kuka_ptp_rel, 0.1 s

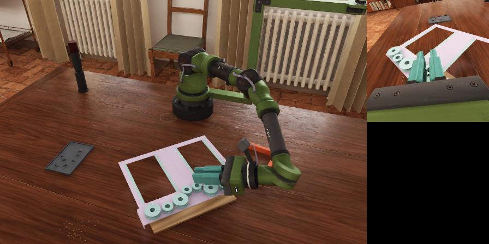R joints -58 79 -50 45 -63 129 -115, 464 180 880, 8 -96 -26, -100 -9 3, 13. Camera 1028 360 1478, -76 -30 -58, -35 93 -1

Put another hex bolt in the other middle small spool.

PTP_REL {A1 1.32, A2 -4.15, A3 3.11, A4 5.62, A5 1.30, A6 -4.68, A7 3.38}
GRIP(15.9)
